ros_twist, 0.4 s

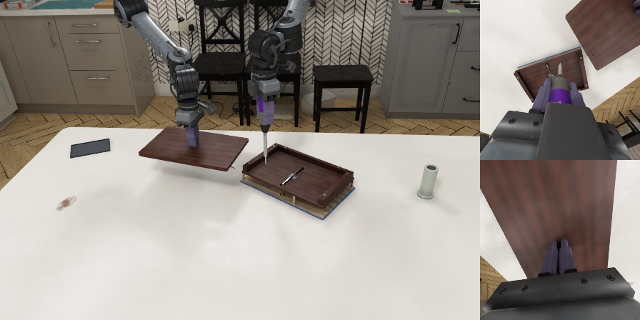R 167 -27 141, 0 0 -100, 99 -14 0, 7. L 198 216 263, 0 0 -100, -83 -55 0, 35. Base. Camera 1259 415 812, -81 -22 -54, -23 97 -5

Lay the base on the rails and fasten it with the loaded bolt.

right_twist: {linear: {x: 0.000, y: 0.000, z: 0.000}, angular: {x: 0.00, y: 0.00, z: 0.00}}
right_gripper: {position: 0.000}
left_twist: {linear: {x: 0.000, y: 0.000, z: 0.000}, angular: {x: 0.00, y: 0.00, z: 0.00}}
left_gripper: {position: 0.025}
cmd_vel: {linear: {x: -0.005, y: 0.030}, angular: {z: -0.029}}
